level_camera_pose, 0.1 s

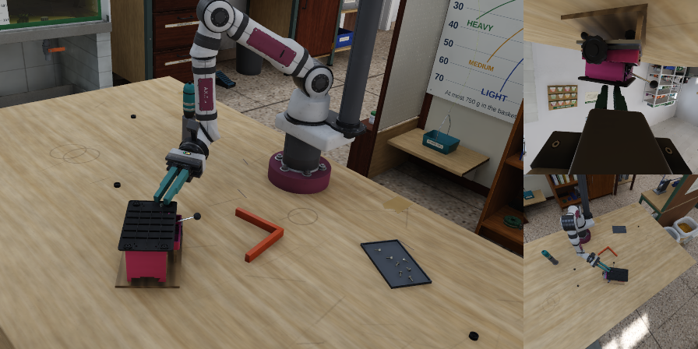R -151 587 915, -28 21 -94, 96 0 -28, 10. Camera 699, 5 49 87, 100 -9 0
R462647479472521406596500472010

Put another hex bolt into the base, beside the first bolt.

R464643478474522406597502474010
